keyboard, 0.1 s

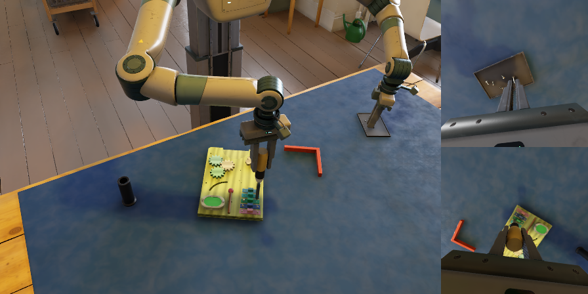R 117 784 734, 0 100 0, -96 0 -28, 34. L 608 950 1120, -9 100 1, -25 -1 -97, 8. Base. Camera 1736, 0 69 72, 100 0 0

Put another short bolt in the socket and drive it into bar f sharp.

R> x34 L> f1
